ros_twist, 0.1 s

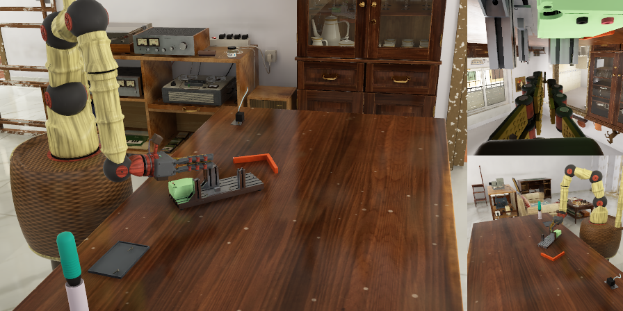R 508 -17 124, 70 70 -16, -71 70 -3, 6. Base. Camera 1090 -1492 809, -29 87 -39, 95 30 -4

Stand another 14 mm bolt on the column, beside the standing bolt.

twist: {linear: {x: -0.013, y: 0.021, z: -0.028}, angular: {x: 0.00, y: 0.00, z: 0.00}}
gripper: {position: 0.006}
cmd_vel: {linear: {x: 0.000, y: 0.000}, angular: {z: 0.00}}
